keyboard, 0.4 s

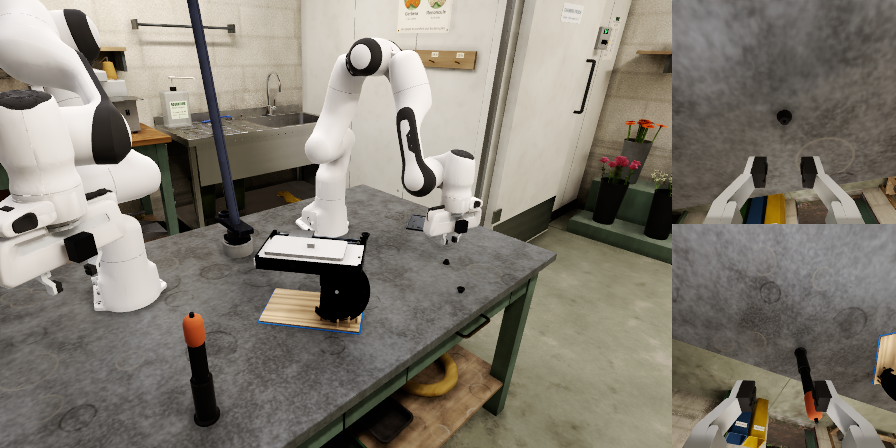R -423 351 562, 0 100 0, 41 0 91, 50. L 376 561 1154, 0 100 0, 90 0 43, 30. Camera 649, 1 41 91, 100 -2 0

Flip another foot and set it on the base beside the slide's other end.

L> f35 w1
